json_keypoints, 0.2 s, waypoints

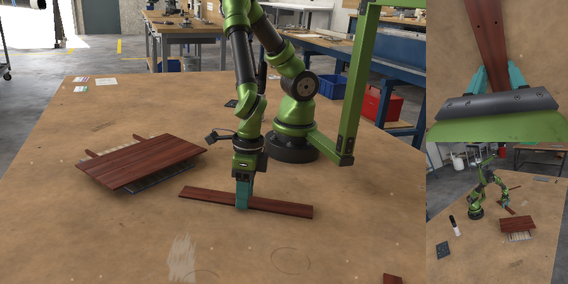R 231 242 15, 0 0 -100, -48 -88 0, 47. Camera 472 911 459, -22 -89 -40, -97 23 2
{"arm": {"points": [230.8, 242.5, 135.3, 247.0, 271.9, 15.3, 215.1, 213.1, 15.2]}}

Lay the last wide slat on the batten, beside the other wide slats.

{"arm": {"points": [241.2, 235.9, 178.5, 259.8, 258.9, 58.5, 223.4, 213.0, 58.4]}}
